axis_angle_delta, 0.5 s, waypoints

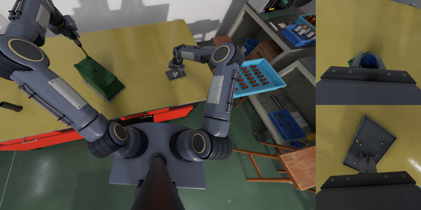R 596 -105 775, 0 0 -100, -52 -85 0, 5. L 625 530 1054, 43 21 -88, 42 -91 -1, 35. Base. Camera 32 4 1469, 39 2 -92, 5 -100 0

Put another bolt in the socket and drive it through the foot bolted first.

right position: 0.0 0.0 0.0; rotation: 0.22 -0.14 -0.96 0.7; gripper: 0.7
left position: 0.1 0.0 -0.3; gripper: 0.0
base: 0.0 0.0 0.0
